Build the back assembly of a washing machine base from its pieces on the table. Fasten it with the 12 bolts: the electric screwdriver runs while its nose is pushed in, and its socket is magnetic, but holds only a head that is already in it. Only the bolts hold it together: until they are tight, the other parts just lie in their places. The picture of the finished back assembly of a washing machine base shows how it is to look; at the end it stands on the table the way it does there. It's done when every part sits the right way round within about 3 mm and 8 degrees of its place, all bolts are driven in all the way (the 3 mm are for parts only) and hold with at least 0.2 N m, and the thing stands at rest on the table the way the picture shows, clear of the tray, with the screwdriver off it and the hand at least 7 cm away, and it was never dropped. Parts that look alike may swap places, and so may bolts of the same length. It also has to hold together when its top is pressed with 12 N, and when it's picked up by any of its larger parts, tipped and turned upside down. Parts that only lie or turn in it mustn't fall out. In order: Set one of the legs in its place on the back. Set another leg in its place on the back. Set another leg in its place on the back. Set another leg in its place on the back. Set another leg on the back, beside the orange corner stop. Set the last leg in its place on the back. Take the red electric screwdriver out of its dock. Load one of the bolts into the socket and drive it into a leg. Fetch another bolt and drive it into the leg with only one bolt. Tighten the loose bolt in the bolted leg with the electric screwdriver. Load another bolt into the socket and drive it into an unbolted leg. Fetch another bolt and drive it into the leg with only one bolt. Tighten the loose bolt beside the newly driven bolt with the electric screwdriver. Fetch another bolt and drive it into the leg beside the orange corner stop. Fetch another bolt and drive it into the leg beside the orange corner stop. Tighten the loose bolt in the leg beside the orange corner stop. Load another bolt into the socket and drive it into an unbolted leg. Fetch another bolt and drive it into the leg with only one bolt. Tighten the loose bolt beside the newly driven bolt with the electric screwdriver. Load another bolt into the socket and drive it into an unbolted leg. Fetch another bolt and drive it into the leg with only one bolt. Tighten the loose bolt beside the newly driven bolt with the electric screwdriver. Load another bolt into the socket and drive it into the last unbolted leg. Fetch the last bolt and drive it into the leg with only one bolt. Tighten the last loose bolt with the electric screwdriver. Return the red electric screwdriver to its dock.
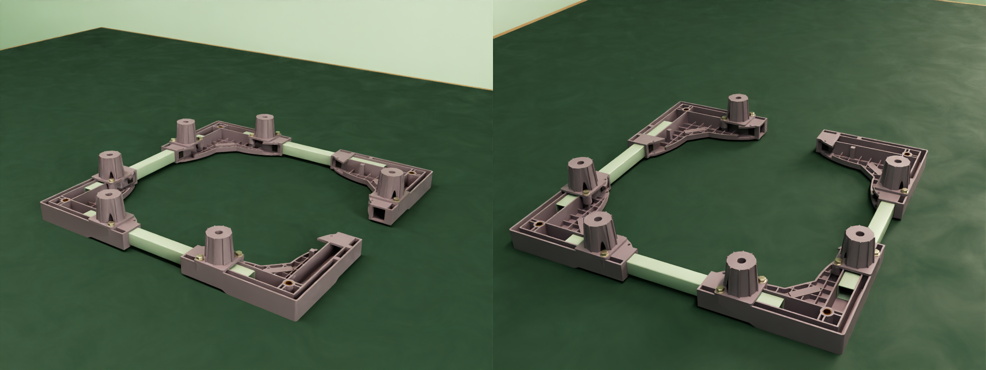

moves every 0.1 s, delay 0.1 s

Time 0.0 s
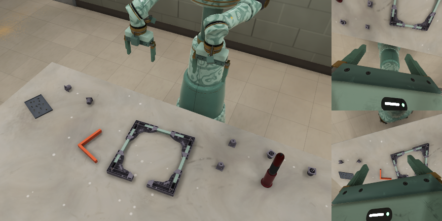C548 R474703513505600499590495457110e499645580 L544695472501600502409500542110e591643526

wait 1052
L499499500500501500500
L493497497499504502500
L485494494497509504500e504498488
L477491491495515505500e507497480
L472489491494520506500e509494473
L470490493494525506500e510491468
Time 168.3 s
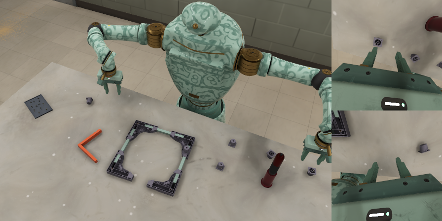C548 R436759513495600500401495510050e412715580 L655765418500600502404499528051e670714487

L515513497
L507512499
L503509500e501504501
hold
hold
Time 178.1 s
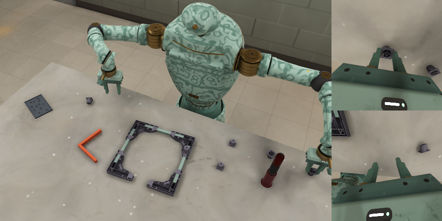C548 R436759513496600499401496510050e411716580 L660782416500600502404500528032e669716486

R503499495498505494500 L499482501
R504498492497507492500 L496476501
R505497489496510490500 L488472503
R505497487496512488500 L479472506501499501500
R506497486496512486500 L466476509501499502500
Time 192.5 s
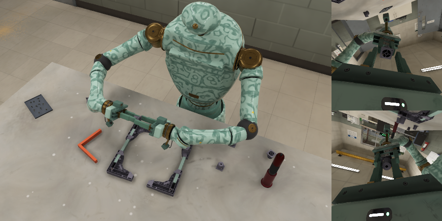C548 R470745457591502459534551579026e419745554 L471743458411498545461451422050e590754451

L501500500
R500499501 L505499499
R499499502 L509499497
R496499503 L516499495499500500500
R494499504500499501500 L523501493497501500500
R498501506499497502500 L531502495491504501500
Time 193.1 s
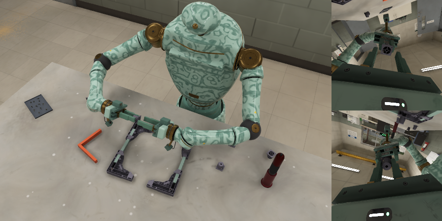C548 R469745458591503459534551579026e419744555 L477744456411500545461450423050e596754450

R505503509499494504500 L537502499484508501500
R518506511499489508500 L542503503477512502500
R531507513498484513500 L547504506470515502500
R543510513497479517500 L551508508466517502500
R549512514497476521500 L554509508464519501500
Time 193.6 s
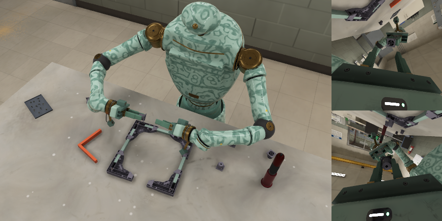C548 R480748463596518480506558582026e419741549 L500747457421520558451423460050e611749449

R549514515496474525500 L555510506464520500500
R544515516496474527500 L557509503464521499500
R538515514495476529500 L558509500464522497500
R532515510494477531500 L559510496465523496500
R527515506493479533500 L560510492466524495500
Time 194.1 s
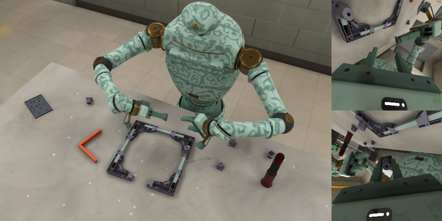C548 R502756470577562517444551566026e426728527 L530753458444560557448421532050e627738449

R522515502491482534500 L562509489467524493500
R518514498489485534500 L562509486469524491500
R515514494487487534500 L562509482470524490500
R513514490486490532500 L561508479471525488500
R511514488486493529500 L559505478472524486500
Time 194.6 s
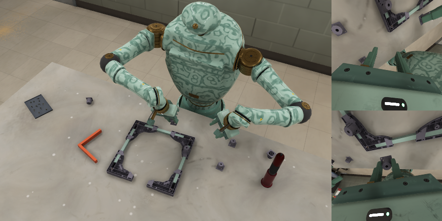C548 R512765468522596515409515539026e443709509 L562758449475592531465461585050e641727454

R508515488487496523500 L554503479475522486500
R506517491490497516500 L548503482479519487500
R504518495494498509500 L537502486484515489500
R502517498 L525501490489510492500
R500514500499500501500 L514500494494506495500
